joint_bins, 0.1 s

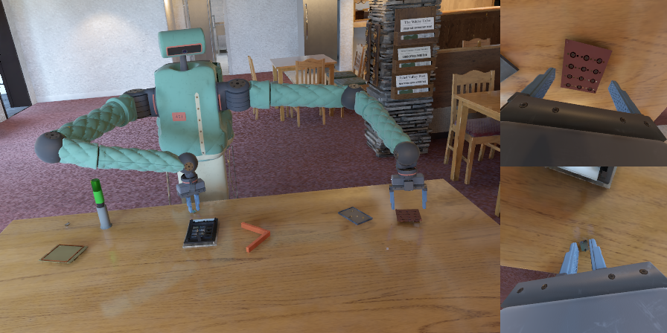R joints 89 28 -111 130 -106 74 -100, 484 11 23, 0 0 -100, 42 -91 0, 22. L joints 69 83 -81 80 86 -71 -19, 689 847 52, 11 5 -99, 30 95 8, 100. Torso joints 614. Base. Camera 2022 222 828, -92 2 -38, 6 100 -8

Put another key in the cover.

128 128 128 128 128 128 128 50 128 128 128 128 128 128 128 232 128 128 128 128
